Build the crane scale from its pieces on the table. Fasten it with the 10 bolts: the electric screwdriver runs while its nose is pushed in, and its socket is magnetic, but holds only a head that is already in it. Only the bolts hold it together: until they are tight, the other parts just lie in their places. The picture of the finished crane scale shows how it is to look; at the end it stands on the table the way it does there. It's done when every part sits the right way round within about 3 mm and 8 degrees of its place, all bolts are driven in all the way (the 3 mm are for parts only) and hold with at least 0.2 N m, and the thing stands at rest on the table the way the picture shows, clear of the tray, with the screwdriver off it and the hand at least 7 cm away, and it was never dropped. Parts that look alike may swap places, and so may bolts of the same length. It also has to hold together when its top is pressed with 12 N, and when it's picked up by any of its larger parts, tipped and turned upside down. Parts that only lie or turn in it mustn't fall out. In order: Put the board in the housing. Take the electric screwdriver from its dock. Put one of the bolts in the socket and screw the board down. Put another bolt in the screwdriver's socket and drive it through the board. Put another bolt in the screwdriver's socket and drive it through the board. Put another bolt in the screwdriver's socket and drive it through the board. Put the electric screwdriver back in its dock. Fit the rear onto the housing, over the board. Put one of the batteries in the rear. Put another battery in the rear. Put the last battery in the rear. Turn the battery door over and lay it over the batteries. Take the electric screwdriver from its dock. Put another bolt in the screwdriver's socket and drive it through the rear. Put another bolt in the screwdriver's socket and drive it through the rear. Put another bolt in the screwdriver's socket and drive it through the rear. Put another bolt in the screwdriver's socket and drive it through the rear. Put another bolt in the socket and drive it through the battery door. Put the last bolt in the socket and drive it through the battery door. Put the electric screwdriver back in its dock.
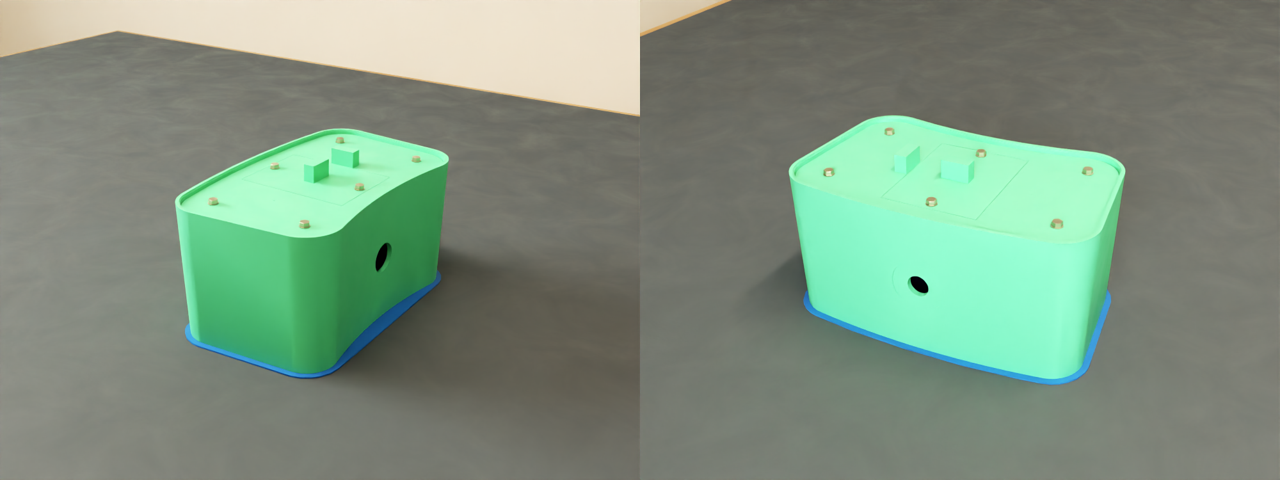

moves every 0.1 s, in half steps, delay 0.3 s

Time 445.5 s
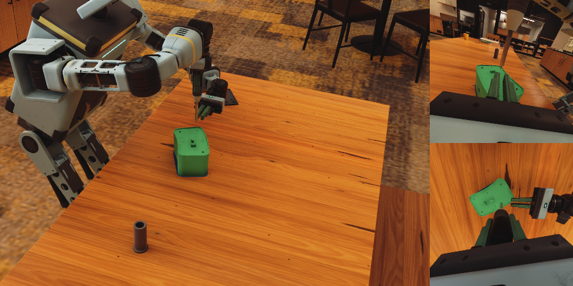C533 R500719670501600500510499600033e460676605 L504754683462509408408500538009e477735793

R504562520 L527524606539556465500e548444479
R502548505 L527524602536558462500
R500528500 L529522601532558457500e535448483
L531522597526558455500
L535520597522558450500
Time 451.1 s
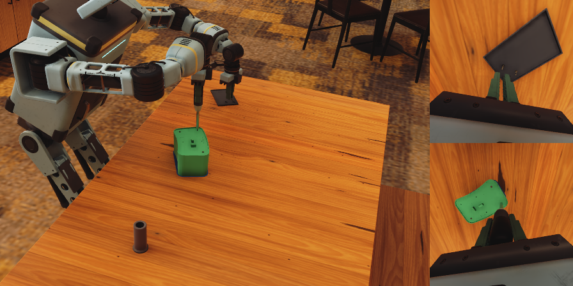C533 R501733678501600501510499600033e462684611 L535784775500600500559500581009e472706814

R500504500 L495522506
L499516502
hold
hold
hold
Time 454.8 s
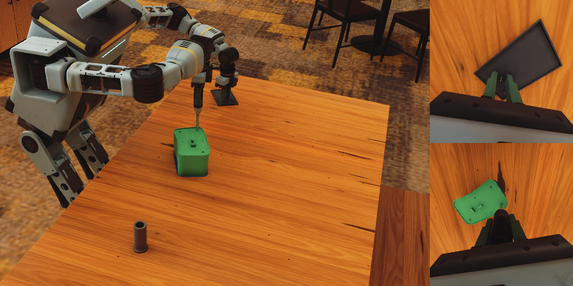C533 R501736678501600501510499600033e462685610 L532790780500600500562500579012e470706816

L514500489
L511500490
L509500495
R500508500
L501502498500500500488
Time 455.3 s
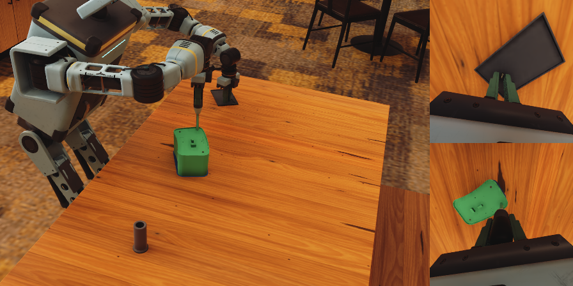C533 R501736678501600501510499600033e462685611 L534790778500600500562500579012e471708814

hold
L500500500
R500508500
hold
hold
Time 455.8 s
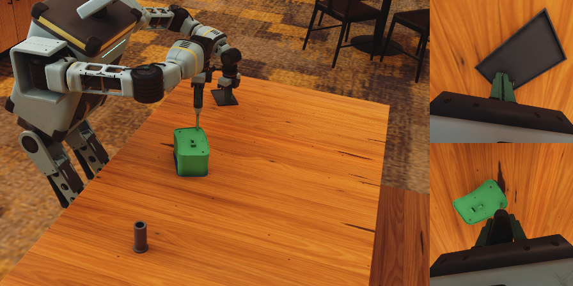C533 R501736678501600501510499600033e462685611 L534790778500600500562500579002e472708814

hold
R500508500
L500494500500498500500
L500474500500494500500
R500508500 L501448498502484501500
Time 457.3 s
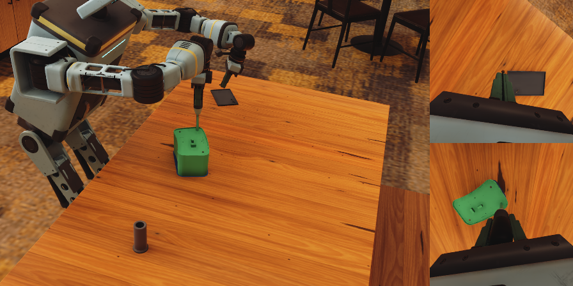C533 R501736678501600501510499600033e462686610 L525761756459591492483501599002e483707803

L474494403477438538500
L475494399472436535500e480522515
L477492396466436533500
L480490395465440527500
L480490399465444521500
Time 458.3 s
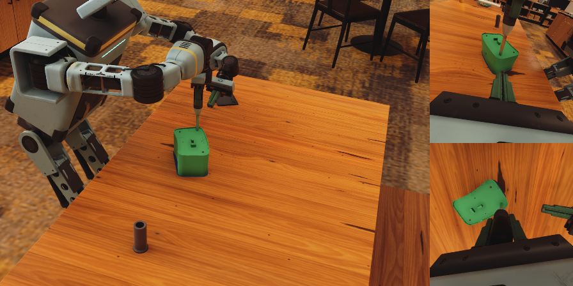C533 R501736678501600501510499599033e462686611 L512757705467538414406499535002e475722805

hold
hold
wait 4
R500498500 L496502489498500499500
R500482500 L489502472495500502500
R500458500 L481500451492500503500e510516480
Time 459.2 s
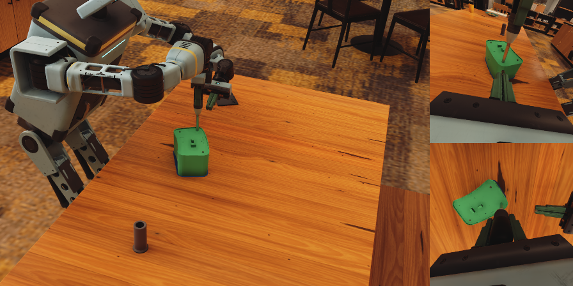C533 R501737678501600501510499599033e462686611 L511757703470535411405500532002e474723805

R500432500 L478498431488500503500
R497426488 L474500421485500504500
R494432471 L471504417486500506500
R494452462 L471502417486498506500
R494482462 L473500423487498505500
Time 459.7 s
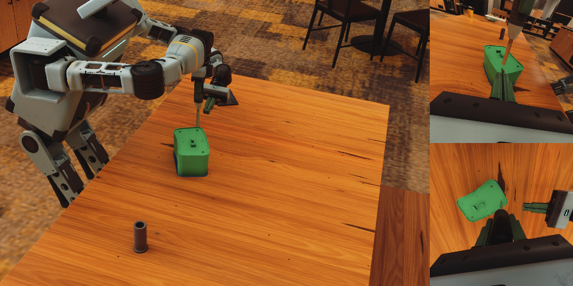C533 R501726677501600501510499599033e462679610 L507757690469528409405500532002e477729798

R494498475 L479500439489500504500
L487500458492500503500e505516471
L493500479
hold
R500500500
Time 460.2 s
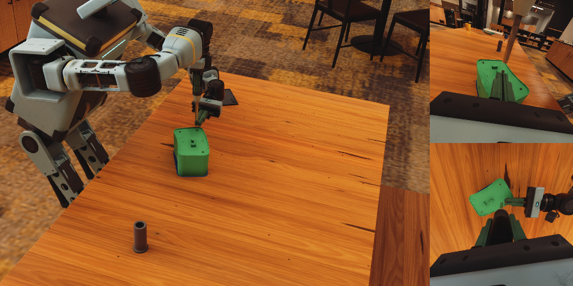C533 R500719669501600501510499599033e459677604 L501757671468515406405500532002e478738787

hold
hold
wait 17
L500498500498500499509
L500490500
L500482500
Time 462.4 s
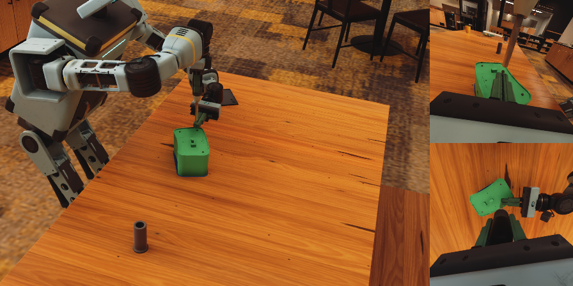C533 R500719669501600501510499599033e459677604 L500757669469514406405500532002e478738786

L500480500
L499486502500500500509
L499488502
L500488500
L501488498
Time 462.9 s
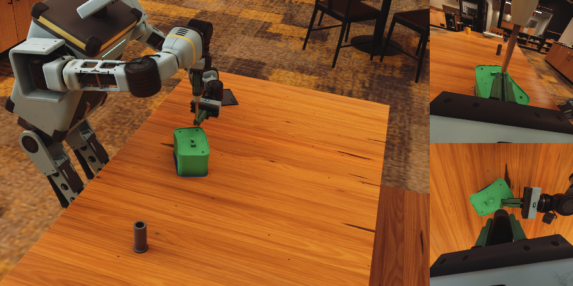C533 R500718669501600501510499599033e459677604 L500754669469514406405500532003e479737787

L501488498
L500490500497500501500
L500492500495500502500
L498492499491500505500
L498496499489500504500
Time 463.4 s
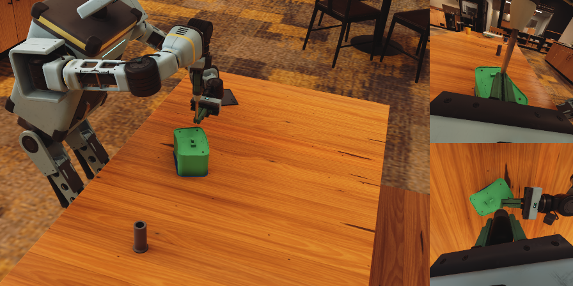C533 R500718669501600501510499599033e459676604 L500752669469514406405500532003e479736788

L501496498488500503500
L501496498489500504500
L499500497
L498506499
L498506499
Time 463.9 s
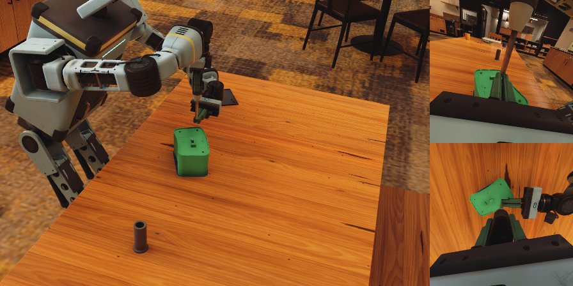C533 R500718669501600500510500599033e459676604 L500752669468506405405500532003e477740786

hold
hold
hold
hold
hold
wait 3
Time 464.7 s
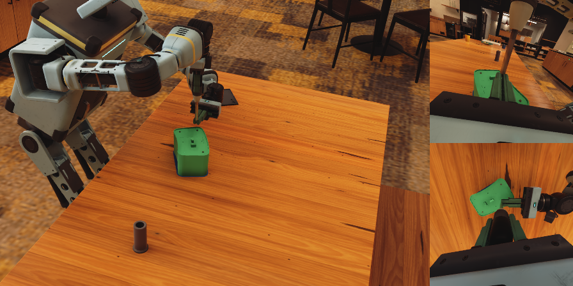C533 R500719669500600500510500599033e460676604 L500753669468505405405500532002e476741786

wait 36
L500500500498500499515
L500500500498500499507
hold
hold
hold
hold
hold
hold
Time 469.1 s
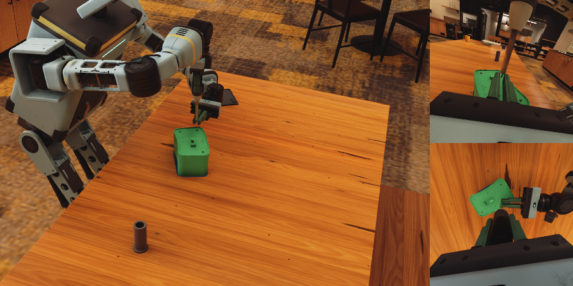C533 R500719669500600500510500599033e460677604 L500753669468504405405500532009e476741786

hold
L504500515
L511500537
L521504563504506500500
L525506586508512497500
R494498484 L528510598517522493500
R486498464 L529514601527534486500e533444518
R478498436e476498440 L531518602534542481500
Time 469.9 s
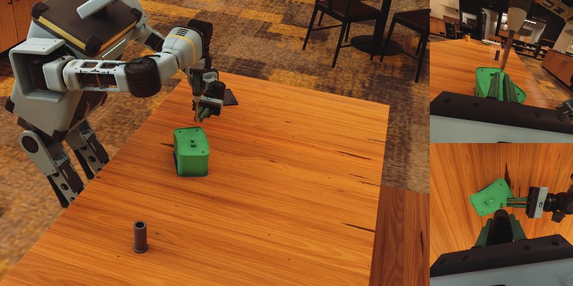C533 R500719669501600501511499599033e459677604 L503753679465507406406500535009e475738792

R472498415 L532524604539544474500
R468496405 L531524606539548470500
R468498405 L534522610537550465500e536448480
R476526426 L536524610535552459500
R484554455 L542522611533554454500
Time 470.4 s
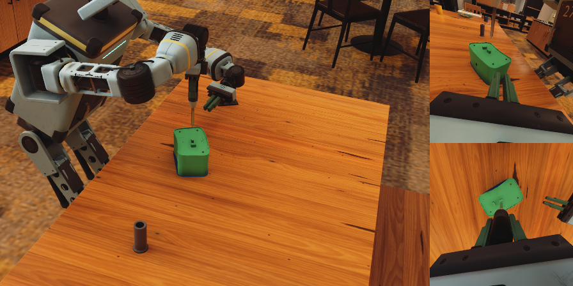C533 R495719654501600501511499599033e452677587 L511758707441538428423501564009e485724793

R493564479 L544526612530554452500
R498544495 L547520609524554450500
R500524500 L548520608519554447500
L549518606513554446500e481466544
L551518602507552448500
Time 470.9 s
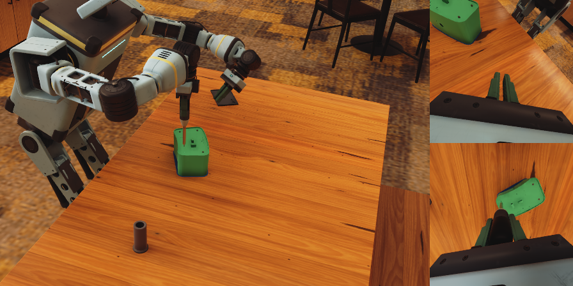C533 R490729640501600501510499599033e445684577 L522764737442577475462501592009e489714793

L552516600504550451500
R499498502 L550518595498544457500
L547522591495540460500
L538536578494536471500
L528550562496530480500
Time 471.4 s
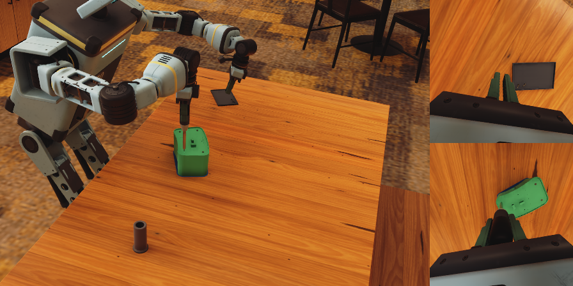C533 R490731640501600501510499599033e445685577 L535769765480598501510501600009e480706807

L518554537498520490500
L507546517
L501528503
L500510500501500498500
hold
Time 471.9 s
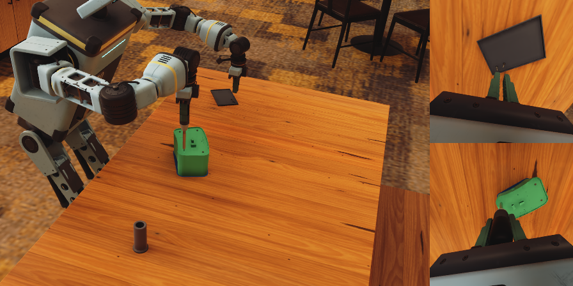C533 R490731640501600500510499599033e445685577 L543780781500600500536500593009e475707812

L500498500500500500500
L500500500
L500500500
hold
hold
hold
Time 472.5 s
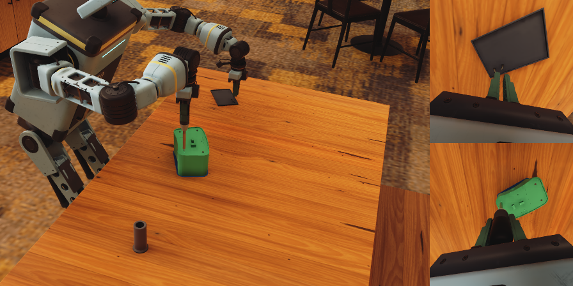C533 R490731640501600500510499599033e445685577 L543782781500600500536500593009e475708812

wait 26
R500502500
R499506502
R499506502
R500504500
R500504500 L489508504500498500500
R500504500 L480518506500494500500
R500504500 L476526508500492500500
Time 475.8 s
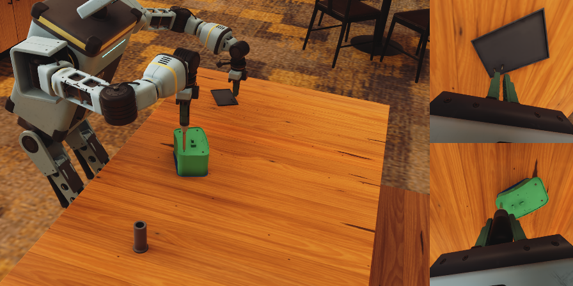C533 R490733640501600501510499599033e445685577 L543782781500600500536500593009e475708812

R500504500 L479526507498494499500
R500504500 L486524506
R500502500 L495520502
L500514500
hold
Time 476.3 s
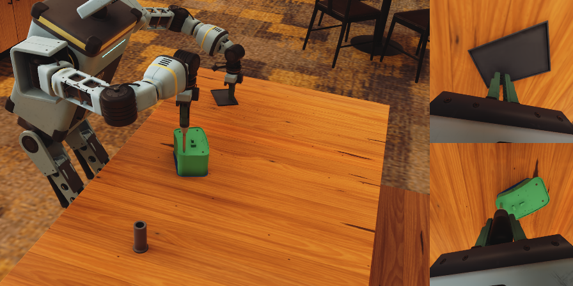C533 R490734640501600500510499599033e445686577 L538788783500600500531500595009e471708814

hold
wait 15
R500500500 L500502500500500500492
R500504500
R500508500
R500510500
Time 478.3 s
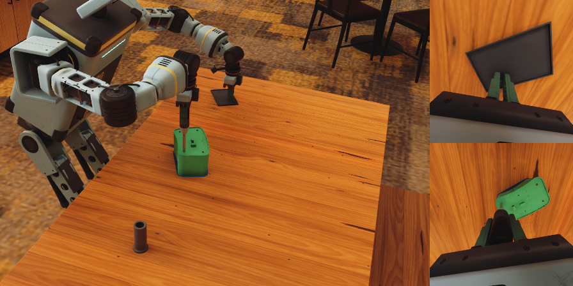C533 R490735640501600501510499599033e445687577 L538790783500600500531500595007e472709814

L500498500
R500508500 L495490502
L488484506
L480490508
R500508500 L480502510
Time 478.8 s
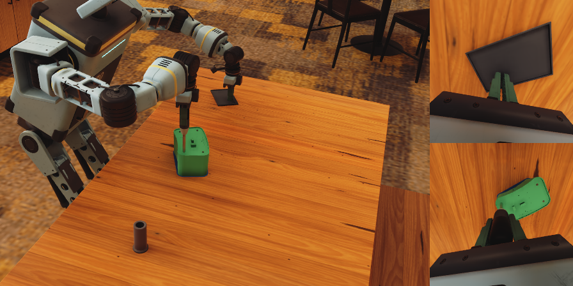C533 R490735640501600500510499599033e445687577 L537789783500600500531500595006e471708814

L488512506
L496514503
hold
R500508500 L500500500500500500515
L500500500500500500506
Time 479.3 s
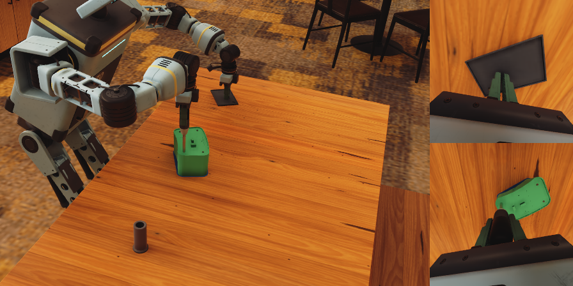C533 R490736640501600500510500599033e445687577 L533790785500600500531500595006e469707817

hold
hold
L507500499
L518500495e514500489
R500508500 L524502492
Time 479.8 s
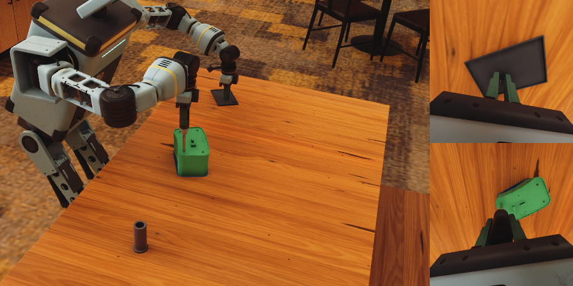C533 R490736640501600500510500599033e445687577 L533790785500600500531500595012e469707817

L520502492
L511502496
hold
L503502499500500500488
R500508500
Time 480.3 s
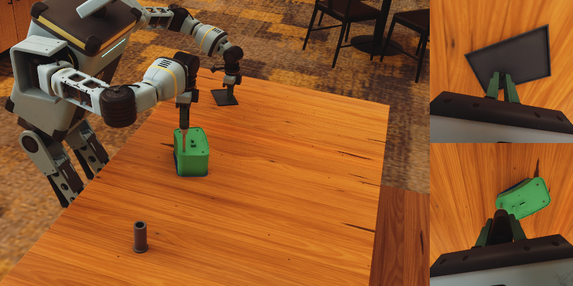C533 R490736640501600500510499599033e445687577 L537790784500600500531500595012e472708814

hold
hold
hold
R500508500
hold
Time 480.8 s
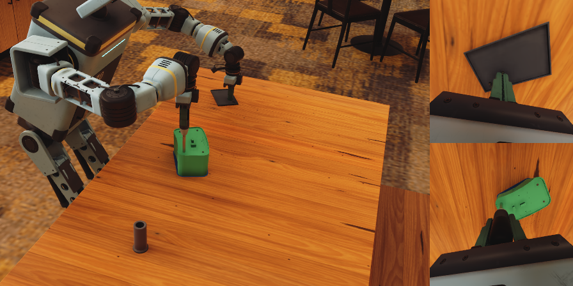C533 R490736640501600500510500599033e445687577 L538790784500600500531500595002e472708814

hold
L500492500500498500500
R500508500 L500472500500494500500
L501446498501486503500
R500508500 L497422492501474507500
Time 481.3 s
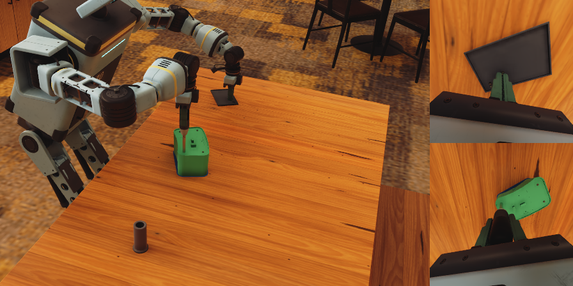C533 R490736640501600500510500599033e445687577 L538789784500600500531500595002e472708814

L492412480502464514500
L482414460503458526500
L470428437501454536500
R500508500 L464448418498450541500
L461470406494446546500
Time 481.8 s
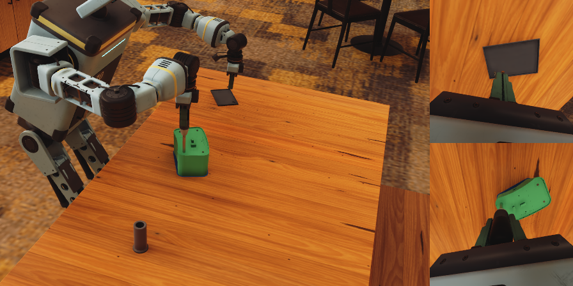C533 R490736640501600500510500599033e445687577 L535769779489599500505501600002e473703814

R500508500 L459484396488444548500e534518461
L459492391482444547500
L462492391476442544500
L464494390472442540500
L467494389468444538500
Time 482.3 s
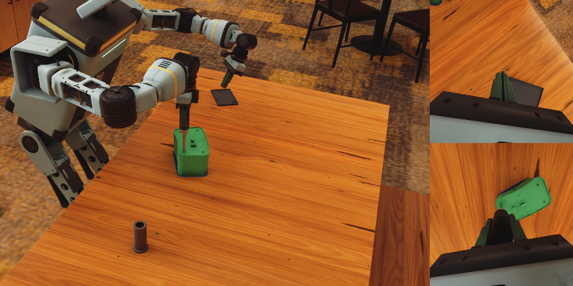C533 R490737640501600500510500599033e445688577 L525761753455586478456500590002e483708804

L470494388464446534500
L472494389465448527500e474526516
L473492394465452523500
L475492399467458517500
L481494415472466511500
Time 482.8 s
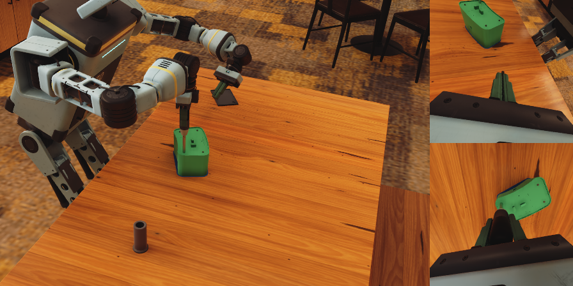C533 R490736640501600500510500599033e445688577 L516759723454557432417500556002e479716804

L486496438481476507500
L492498461489486504500
L497500483496494500500
L500500496498498499500
hold
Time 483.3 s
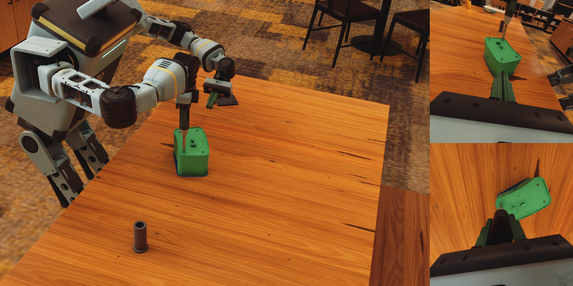C533 R490736640501600500510500599033e445688577 L511757704469536412405499533002e475722805

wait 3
R500496500
R500480500
R500456500
R499428502
R504424520 L494500488497500501500
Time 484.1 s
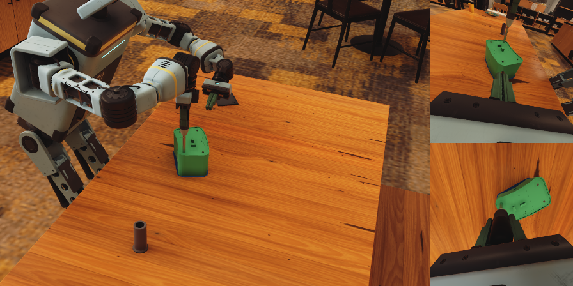C533 R490736640501600500510500599033e445687577 L511757703470535411405500532002e474722806

R514432540 L490502471495500502500
R524458565e537468558 L482502449492500503500e509518478
R528484585 L478500431487500505500
R530500590 L473498418484500506500
R530502585 L472500415484498506500
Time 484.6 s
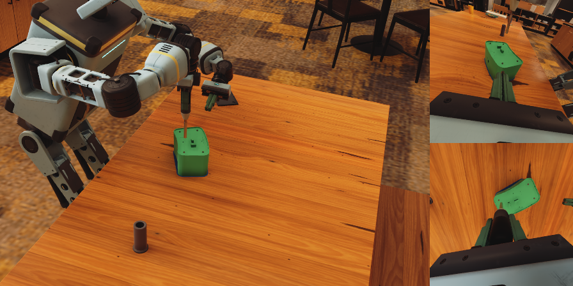C533 R492719646501600501511499599033e450678585 L510757699470533410405500532002e475725803

R523500567 L473500418487498505500
R515500547 L472500424487500505500e509534453
R508500524 L479500441489500504500
L488500461493500501500
L494500480
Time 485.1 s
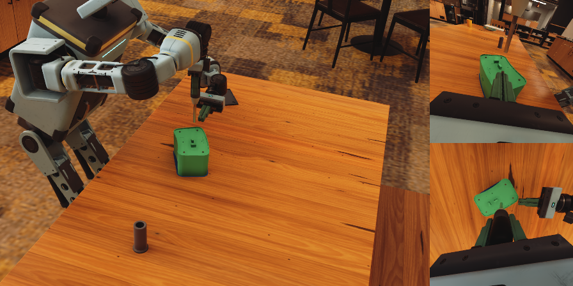C533 R499719667500600500510500599033e459676603 L503757677469519407405500532002e478736790

hold
hold
hold
hold
L498500499
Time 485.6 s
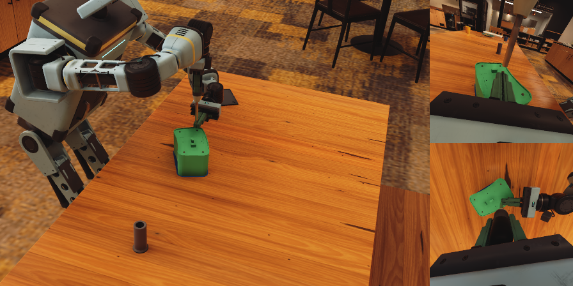C533 R500719669501600501510499599033e459677604 L500757669469514406405500532002e478738787

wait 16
L500496500500500500509
L498486499
L499480497
L499482497
L500488500499500502509
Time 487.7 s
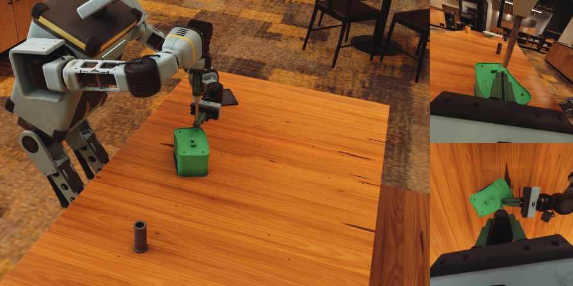C533 R500719669501600501510499599033e459677604 L500756669468514406405500532002e479738787

L500490500
L500490500
L500488500
L500488500
R500504500 L500490500496500500500
